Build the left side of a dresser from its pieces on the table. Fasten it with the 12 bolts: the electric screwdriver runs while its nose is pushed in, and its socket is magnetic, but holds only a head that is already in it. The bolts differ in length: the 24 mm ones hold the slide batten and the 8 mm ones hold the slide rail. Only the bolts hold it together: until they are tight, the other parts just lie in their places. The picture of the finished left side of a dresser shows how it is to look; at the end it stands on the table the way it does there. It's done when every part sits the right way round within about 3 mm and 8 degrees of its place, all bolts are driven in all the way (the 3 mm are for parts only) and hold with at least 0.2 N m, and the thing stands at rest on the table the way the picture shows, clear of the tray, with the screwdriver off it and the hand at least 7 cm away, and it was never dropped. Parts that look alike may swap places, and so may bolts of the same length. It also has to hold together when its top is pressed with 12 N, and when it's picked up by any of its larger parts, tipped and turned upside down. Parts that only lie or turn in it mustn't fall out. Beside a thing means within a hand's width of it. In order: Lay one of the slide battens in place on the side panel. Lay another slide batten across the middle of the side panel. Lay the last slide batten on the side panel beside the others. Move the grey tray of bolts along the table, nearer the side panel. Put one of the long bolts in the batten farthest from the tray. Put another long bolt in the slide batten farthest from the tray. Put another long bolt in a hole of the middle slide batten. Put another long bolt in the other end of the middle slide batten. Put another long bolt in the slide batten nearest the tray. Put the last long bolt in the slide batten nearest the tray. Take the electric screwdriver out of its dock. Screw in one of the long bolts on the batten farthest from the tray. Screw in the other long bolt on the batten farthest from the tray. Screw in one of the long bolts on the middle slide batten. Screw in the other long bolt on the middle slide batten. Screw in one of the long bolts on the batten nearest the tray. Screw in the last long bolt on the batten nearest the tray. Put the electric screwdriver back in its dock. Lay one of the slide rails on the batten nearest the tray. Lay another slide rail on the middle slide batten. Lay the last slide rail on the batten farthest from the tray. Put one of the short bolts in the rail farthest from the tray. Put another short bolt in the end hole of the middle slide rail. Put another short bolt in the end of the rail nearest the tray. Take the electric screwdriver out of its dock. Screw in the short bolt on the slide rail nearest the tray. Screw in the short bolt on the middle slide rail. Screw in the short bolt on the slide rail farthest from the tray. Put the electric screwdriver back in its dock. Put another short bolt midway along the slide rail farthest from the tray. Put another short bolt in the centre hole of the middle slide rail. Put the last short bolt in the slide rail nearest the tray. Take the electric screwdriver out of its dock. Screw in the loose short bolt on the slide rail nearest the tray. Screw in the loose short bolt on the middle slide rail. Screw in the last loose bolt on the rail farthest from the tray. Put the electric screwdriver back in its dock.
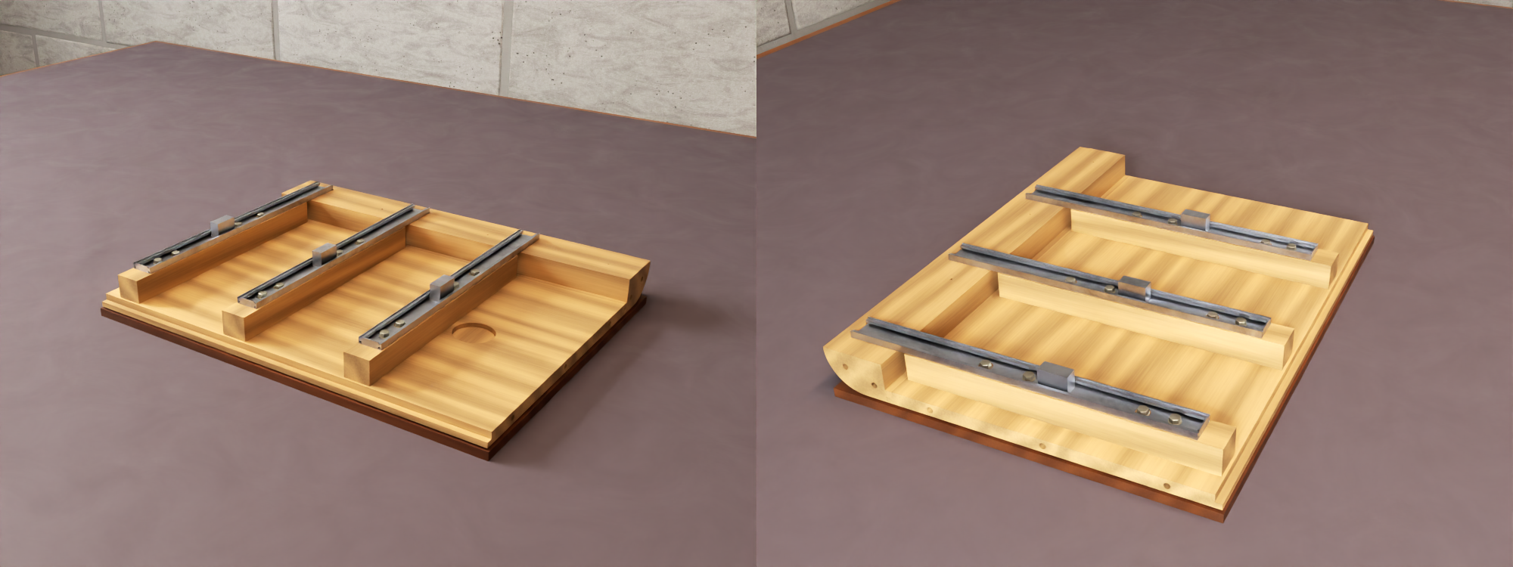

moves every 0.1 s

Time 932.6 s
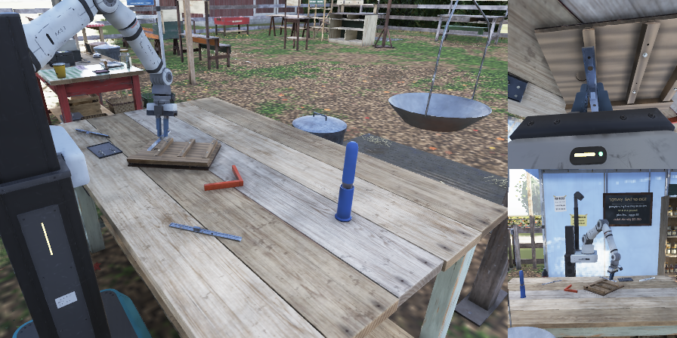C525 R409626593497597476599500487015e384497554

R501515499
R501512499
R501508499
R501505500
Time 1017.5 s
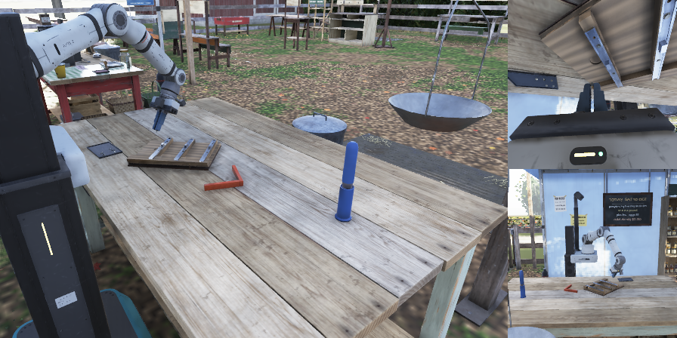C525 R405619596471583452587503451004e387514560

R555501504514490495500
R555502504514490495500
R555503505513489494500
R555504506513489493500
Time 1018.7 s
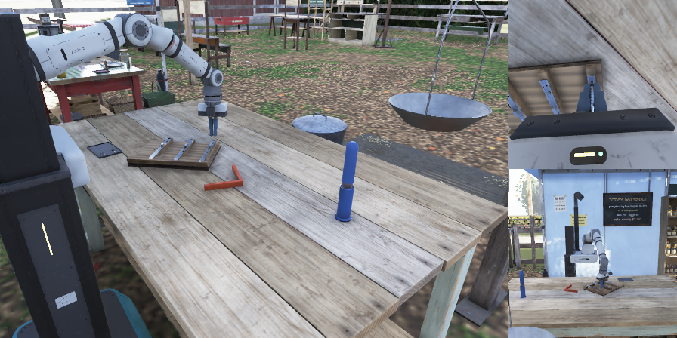C525 R460627601499600491599500487004e408520547

R500502500
hold
R500500500
hold
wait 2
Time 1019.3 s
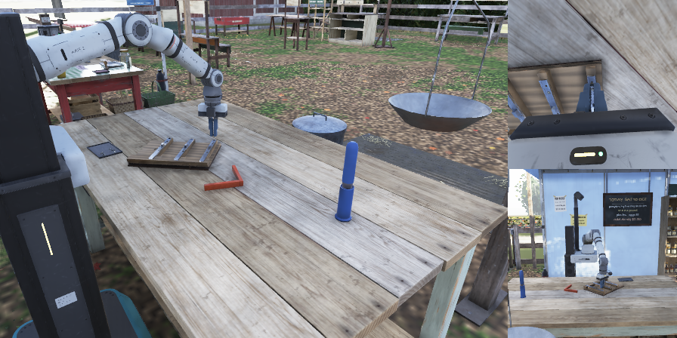C525 R460628601499600492599500487004e408520547

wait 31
R500501499
R500502499
R500504498
R499505498
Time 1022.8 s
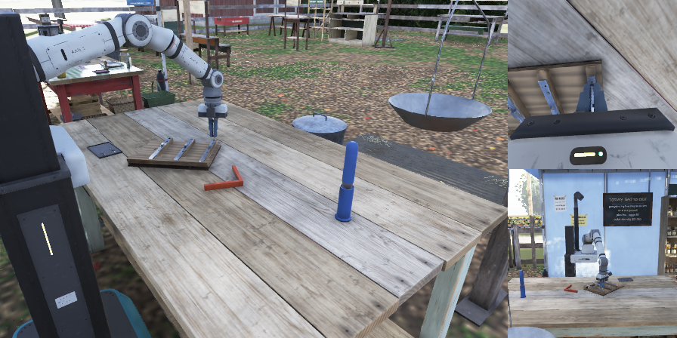C525 R460629600499600492599500487004e408520547

R499505497
R499504497
R500504497
R500504498
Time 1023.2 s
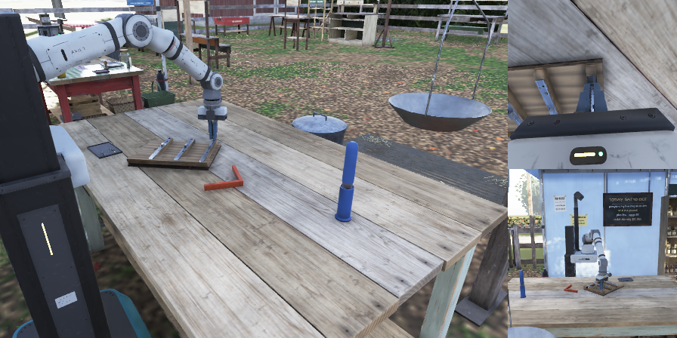C525 R460631599499600492599500487004e409521547

R500504499
R500503499
R500502500
R500502500
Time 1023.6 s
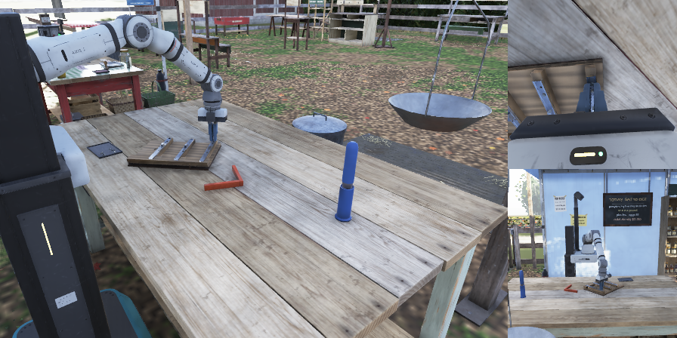C525 R460632599499600491599500487004e409521547

R500503500
hold
R500501500
R500501500
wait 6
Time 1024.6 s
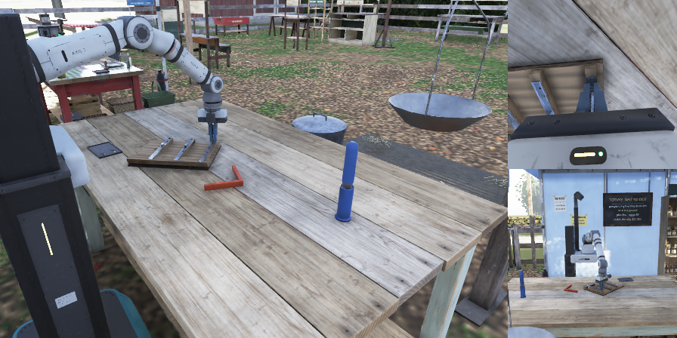C525 R460633599499600492599500487004e409522547

hold
R500500500
hold
R500500500500500500514
R500500500500500500508
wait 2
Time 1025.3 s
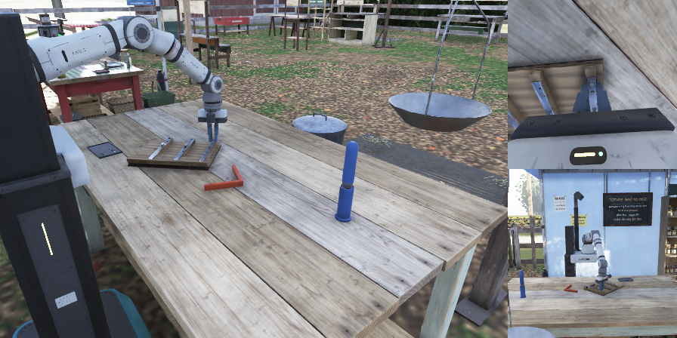C525 R460633599499600491599500487012e409522547

hold
hold
hold
hold
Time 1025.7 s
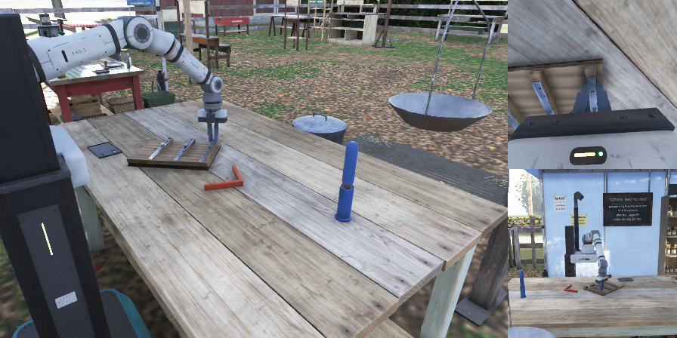C525 R460633599499600492599500487012e409522547

hold
hold
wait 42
R500497500
R499494499
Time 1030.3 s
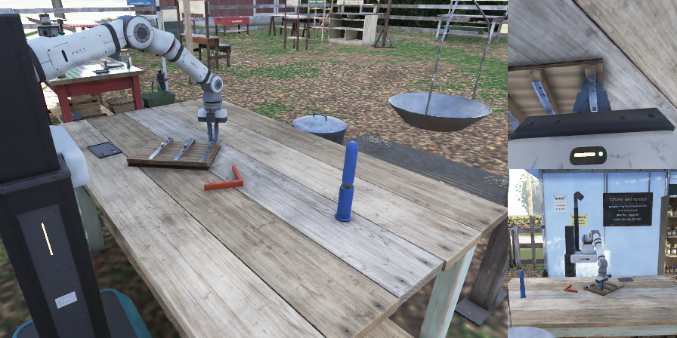C525 R460633599499600491599500487012e409522547

R495490499499501500500
R488487498497502501512
R476485496493504502500
R465485494490506503500
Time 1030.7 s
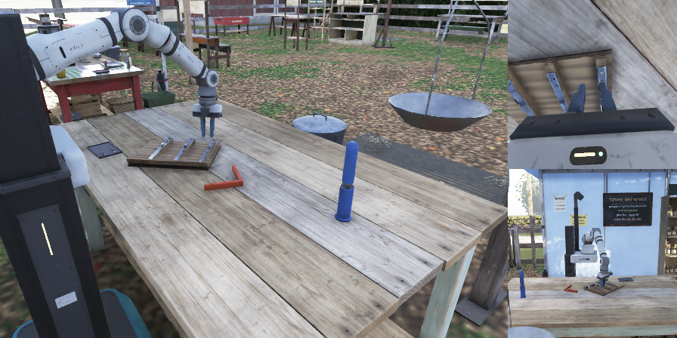C525 R452627597496599485599501483024e406516548

R456487492487508504500
R450489491486509505500
R446491490485510505500
R445491490485510505500
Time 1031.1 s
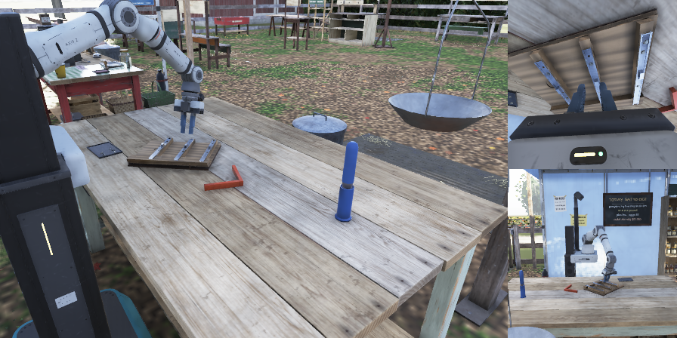C525 R431622593487593466595502469024e398511552

R444494490485510506500
R444496490484510506500
R445499491484510506500
R444501493485510506500
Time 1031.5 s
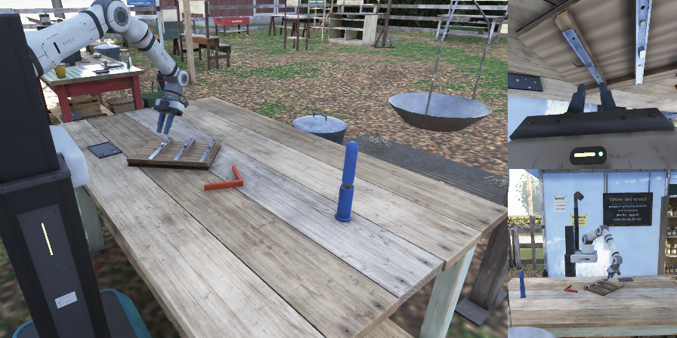C525 R407621590474582449589501455024e390511557

R444504494485510506500
R444506495485510505500
R445509495485510505500
R446511493485510505500
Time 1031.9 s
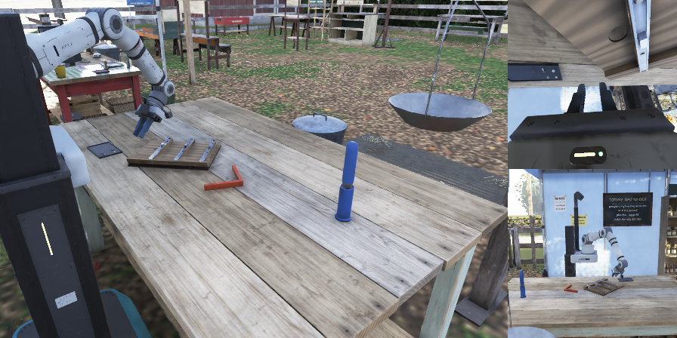C525 R383624587460567437582495443024e382517563

R448513493485510506500
R448514493486510506500
R449516495487510505500
R453516496487509504500
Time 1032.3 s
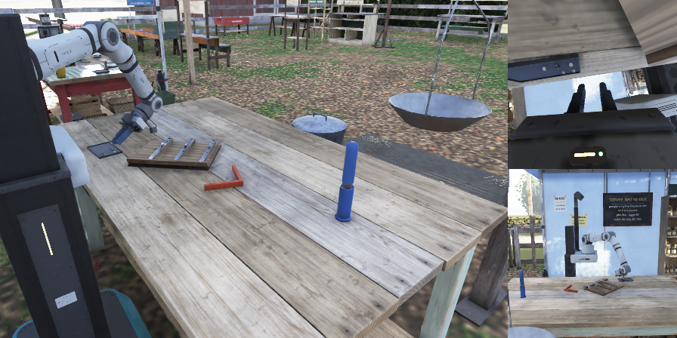C525 R361630584447550431574487434024e375527568

R462516497489508504500
R472514497492506503500
R484509498496504502500
R492506500
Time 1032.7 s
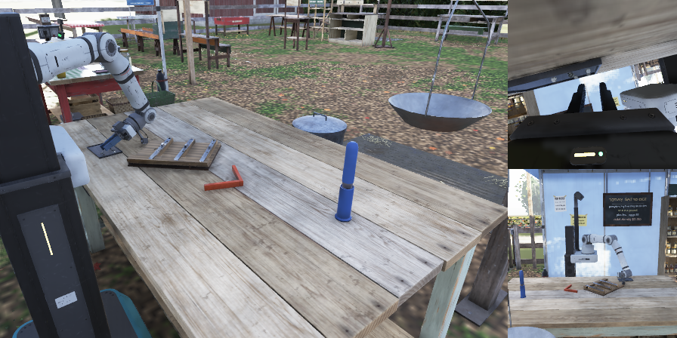C525 R351634583441541431570483430024e371536571

hold
hold
hold
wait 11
R500500500499500500487
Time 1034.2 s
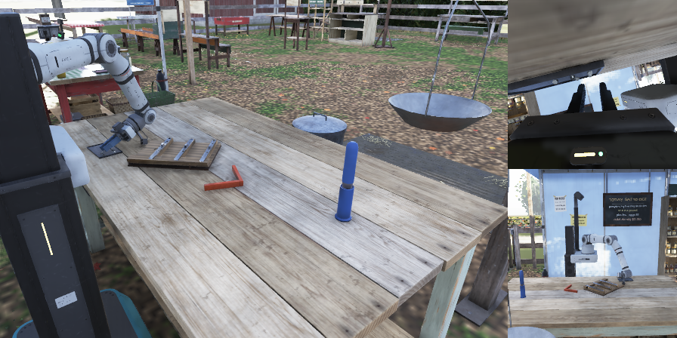C525 R350635584440541431569483430024e370536571

hold
hold
hold
hold
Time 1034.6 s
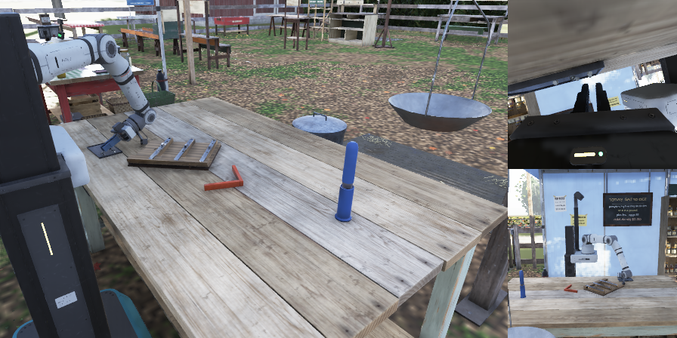C525 R350635584440540431569483430011e370537571

R500500500501501500500
R500502500501502500500
R500504499500503500500
R500506499499504500500
